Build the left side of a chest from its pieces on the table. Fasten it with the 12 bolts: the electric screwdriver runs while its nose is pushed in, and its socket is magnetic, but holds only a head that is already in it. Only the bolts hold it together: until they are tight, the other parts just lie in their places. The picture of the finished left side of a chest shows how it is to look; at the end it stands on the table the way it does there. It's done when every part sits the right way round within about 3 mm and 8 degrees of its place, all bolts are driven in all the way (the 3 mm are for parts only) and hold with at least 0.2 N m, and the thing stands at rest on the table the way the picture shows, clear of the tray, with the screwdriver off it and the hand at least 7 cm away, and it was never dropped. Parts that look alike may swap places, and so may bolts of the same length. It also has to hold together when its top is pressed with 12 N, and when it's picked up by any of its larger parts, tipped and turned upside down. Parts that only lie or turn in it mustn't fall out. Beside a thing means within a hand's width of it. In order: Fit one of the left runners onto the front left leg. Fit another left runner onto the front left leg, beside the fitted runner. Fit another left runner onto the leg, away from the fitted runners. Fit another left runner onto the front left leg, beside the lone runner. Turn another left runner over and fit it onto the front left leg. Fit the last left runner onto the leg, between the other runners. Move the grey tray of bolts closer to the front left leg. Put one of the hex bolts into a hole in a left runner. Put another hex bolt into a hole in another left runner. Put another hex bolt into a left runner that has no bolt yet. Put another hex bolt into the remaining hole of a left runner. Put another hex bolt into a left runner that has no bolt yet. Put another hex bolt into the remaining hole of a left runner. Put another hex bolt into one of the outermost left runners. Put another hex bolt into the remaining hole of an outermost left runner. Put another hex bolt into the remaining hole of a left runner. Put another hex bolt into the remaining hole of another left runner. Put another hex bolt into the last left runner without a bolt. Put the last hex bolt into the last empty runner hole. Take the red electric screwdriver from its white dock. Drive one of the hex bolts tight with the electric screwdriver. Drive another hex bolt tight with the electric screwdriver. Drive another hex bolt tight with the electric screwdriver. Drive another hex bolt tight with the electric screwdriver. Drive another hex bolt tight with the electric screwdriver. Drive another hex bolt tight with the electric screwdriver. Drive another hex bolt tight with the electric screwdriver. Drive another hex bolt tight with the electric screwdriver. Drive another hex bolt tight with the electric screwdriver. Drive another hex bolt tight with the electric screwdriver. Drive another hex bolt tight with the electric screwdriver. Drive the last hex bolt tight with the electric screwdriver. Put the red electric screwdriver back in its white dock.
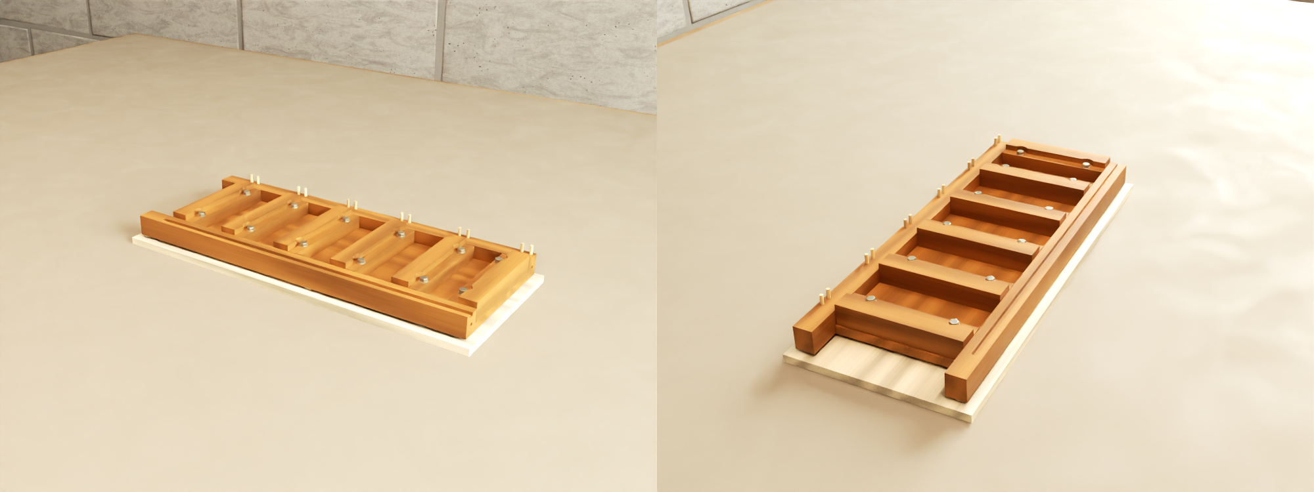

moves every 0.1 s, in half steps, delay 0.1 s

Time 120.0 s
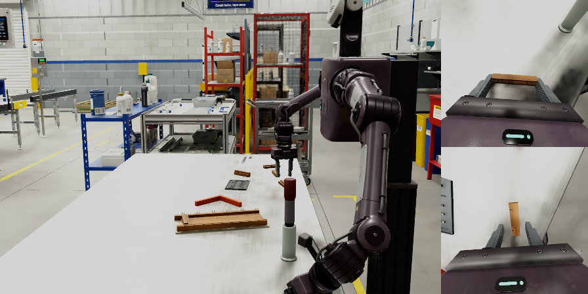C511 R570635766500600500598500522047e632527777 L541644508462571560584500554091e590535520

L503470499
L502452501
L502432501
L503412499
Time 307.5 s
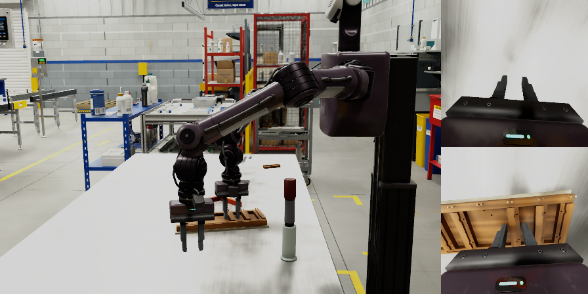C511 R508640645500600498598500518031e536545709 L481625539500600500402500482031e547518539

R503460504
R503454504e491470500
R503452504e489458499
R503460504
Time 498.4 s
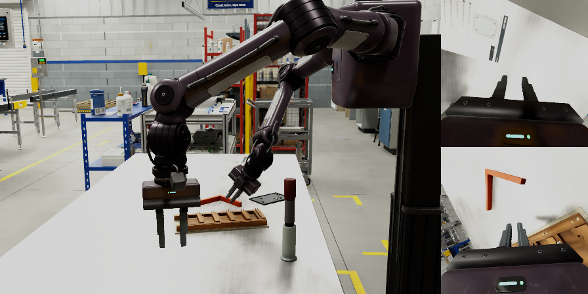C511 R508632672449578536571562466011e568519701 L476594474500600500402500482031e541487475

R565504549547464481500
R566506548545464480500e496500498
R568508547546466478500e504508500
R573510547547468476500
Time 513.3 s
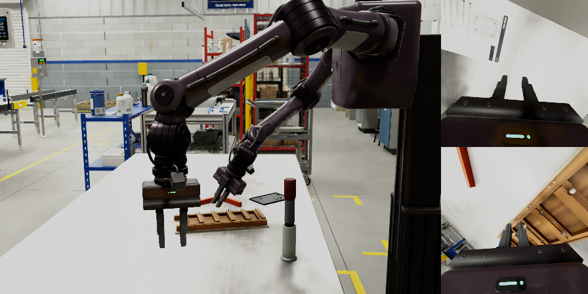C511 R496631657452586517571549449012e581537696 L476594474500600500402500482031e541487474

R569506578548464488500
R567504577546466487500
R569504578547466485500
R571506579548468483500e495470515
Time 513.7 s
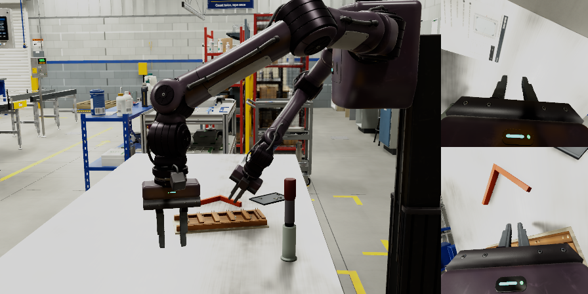C511 R511632674453581535584553490012e585528704 L476594474500600500402500482031e541487475

R571506579547468481500
R571508579548470479500
R571512579547470476500
R565512572544474477500
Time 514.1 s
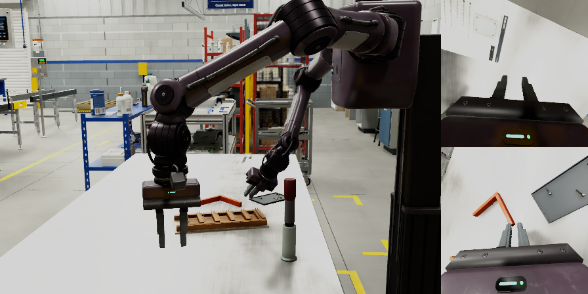C511 R527634692454572552589536529012e584522707 L476594474500600500402500482031e541487475

R561514567542478478500
R550514553534482481500
R538510541525486485500
R524508523516490490500
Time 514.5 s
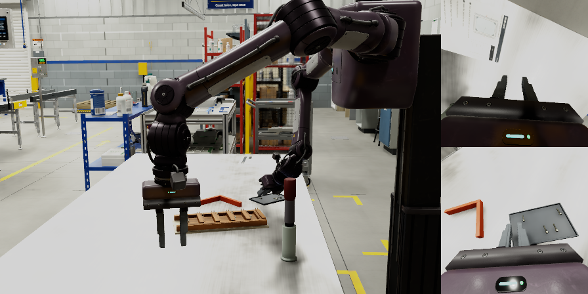C511 R539637706455562564585509552012e580523705 L476594474500600500402500482031e541487475

R514506511509496495500e502512496
hold
R504500502
R502500501500500500500
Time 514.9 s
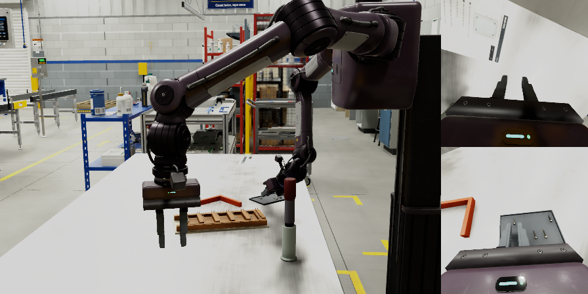C511 R543638710455559567583500556012e580525705 L476594474500600500402500482031e541487474

R503500499
hold
hold
hold
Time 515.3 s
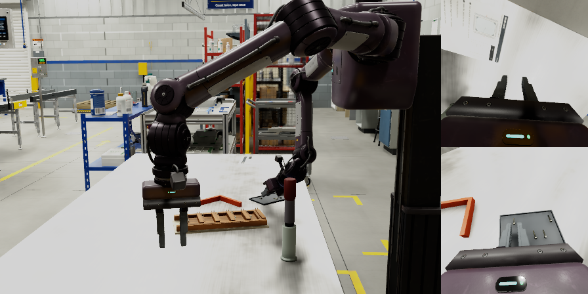C511 R543638710455559567583500556012e580525704 L476594474500600500402500482031e541487474

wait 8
R497502505500498500500
R492504512500496500500e509504500
R489508517500496500500
R489512523500496500500
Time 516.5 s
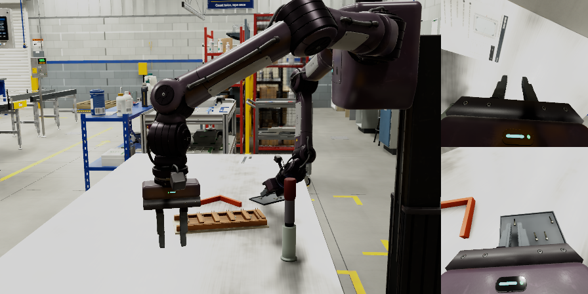C511 R542639711454559566582500557012e581525704 L476594474500600500402500482031e541487475

R489512517500496500500
R496512509
R498510504
R500506500
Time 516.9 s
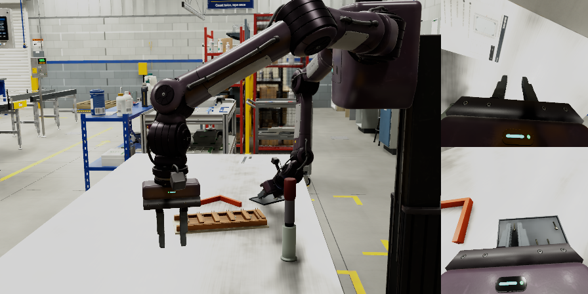C511 R539642715452559565581500559012e581526704 L476594474500600500402500482031e541487475

hold
hold
R502500501500500500488
hold
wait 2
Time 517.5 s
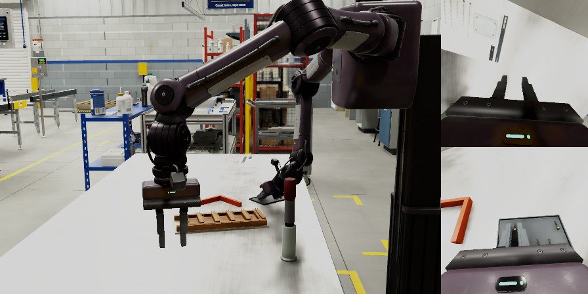C511 R539643715452559565581500559012e581527703 L476594474500600500402500482031e541487475

hold
hold
hold
hold
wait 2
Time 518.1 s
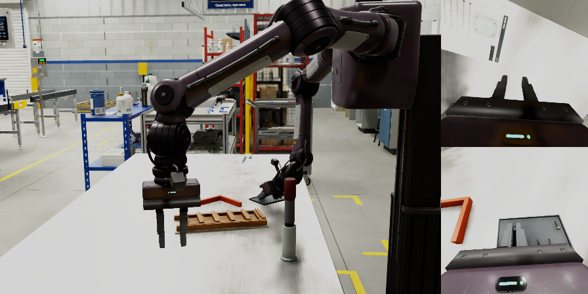C511 R539643715452559565581500559006e581527703 L476594474500600500402500482031e541487475

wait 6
R502498501
R502494501
R501488498499500502500
R498482495496502503500
R491478487491504505500
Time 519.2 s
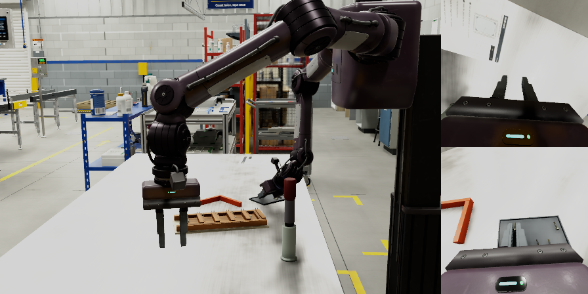C511 R539641714452559565581501559006e581526704 L476594474500600500402500482031e541487475

R483478476485508508500
R473478460475514515500
R466478446467518517500
R461480434459522520500
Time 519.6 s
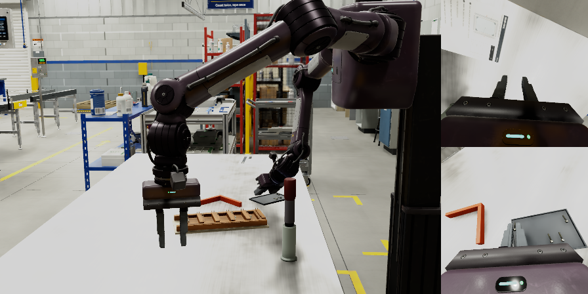C511 R534636707452564560585516551006e583522707 L476594474500600500402500482031e541487475

R455484427454526522500
R451486423452530521500
R451488423451532518500
R452490425451532518500
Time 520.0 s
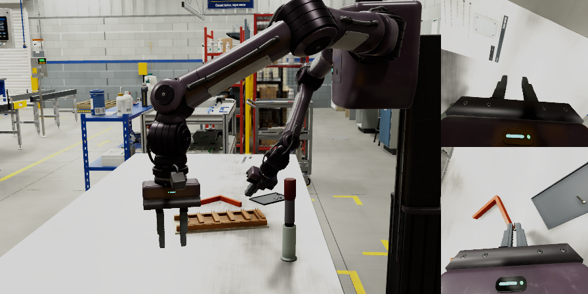C511 R523633691452575545588543521006e587521708 L476594474500600500402500482031e541487475

R452490425452532517500
R452490421451532514500
R453490419452534512500
R456492421451536509500
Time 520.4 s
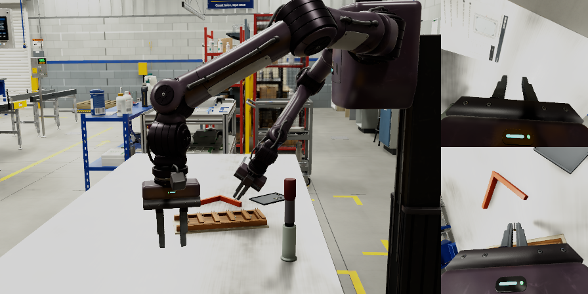C511 R511631674451583528582554481006e587524706 L476594474500600500402500482031e541487475

R456492421452536508500
R456494421451536505500e480534472
R455498423452538503500
R453498424453538501500
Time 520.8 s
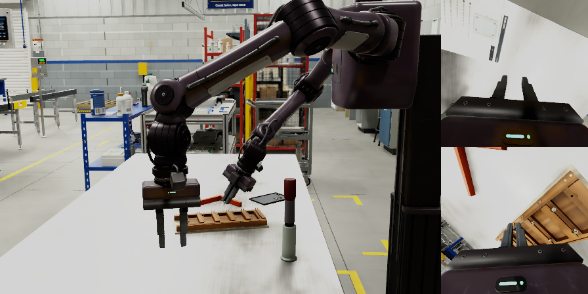C511 R501630656452587510568544441006e584531702 L476594474500600500402500482031e541487474

R453500424453536500500
R458502431457532497500
R463502440462528497500
R472504453470524497500
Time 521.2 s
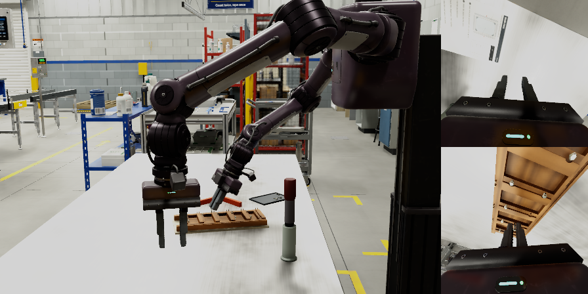C511 R490630640453588492548518414006e580540693 L476594474500600500402500482031e542487474

R481506466479518497500
R489508481487510500500
R495506493
R498502499
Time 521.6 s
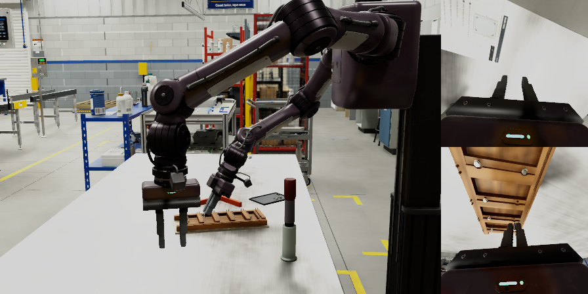C511 R486632633453587485538504407006e578545687 L476595474500600500402500482031e542487474

R502500501500500500500
hold
hold
R501498503
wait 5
R503500504
R505504504
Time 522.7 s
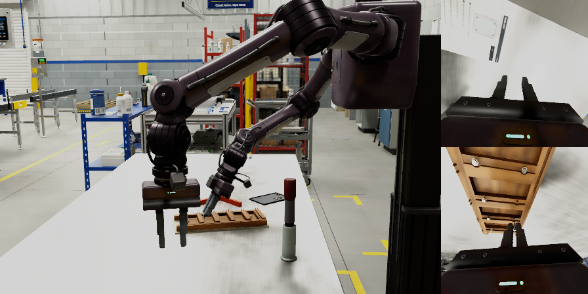C511 R486633633453587485538504407006e578545687 L476594474500600500402500482031e542487474

R505508504
R503508504
R502508501e491498496
R502508501
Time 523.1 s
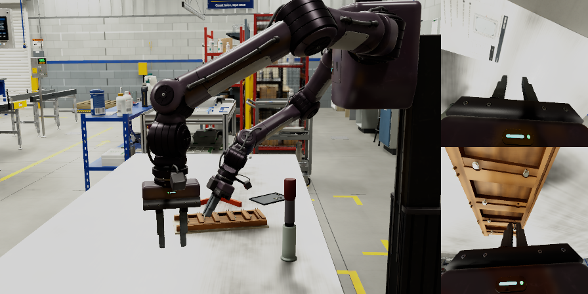C511 R486634633453587485538504407006e578546686 L476594474500600500402500482031e542487474

R501504503
R501504503
hold
R502500501
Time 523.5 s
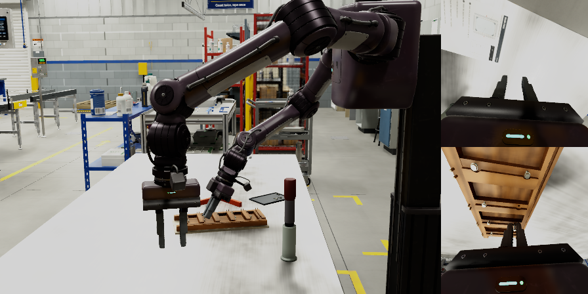C511 R486636634453587485538504407006e577545686 L476595474500600500402500482031e542487474

R503500499
hold
R504500500
hold
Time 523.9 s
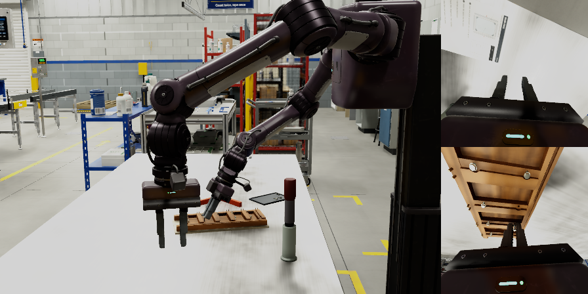C511 R486636633453587485538504407006e577546686 L476594474500600500402500482031e542487474

R504500502
hold
hold
hold
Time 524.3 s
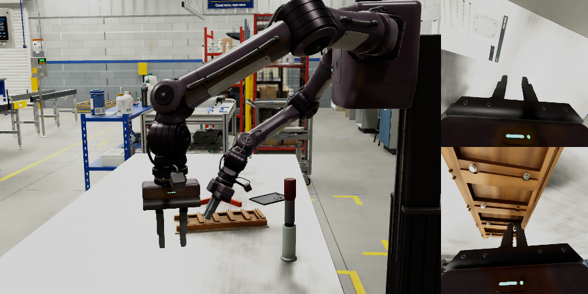C511 R486636633453587485538504407006e577546686 L476594474500600500402500482031e542487474

hold
hold
R502504501
R502508501
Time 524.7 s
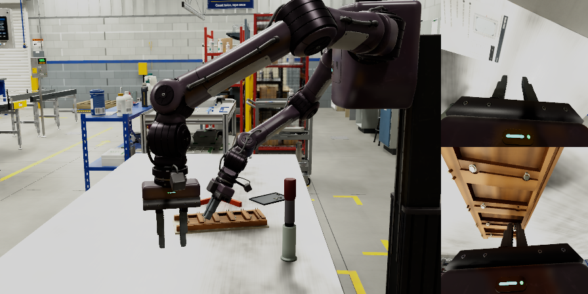C511 R486636633453587485538504407006e577546686 L476594474500600500402500482031e542487474

R502506501
R502504501500500500514
R502502501500500500505
hold
